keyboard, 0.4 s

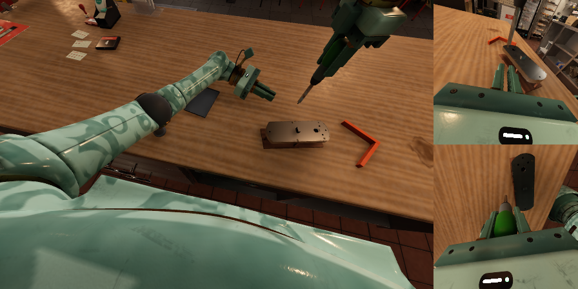R 271 242 324, 0 100 -1, 8 -1 -100, 35. L 190 391 365, 87 20 -45, -46 0 -89, 9. Base. Camera 484, 0 91 41, 100 0 0

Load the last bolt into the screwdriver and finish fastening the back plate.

R> d39 f12 s21 e37 x10
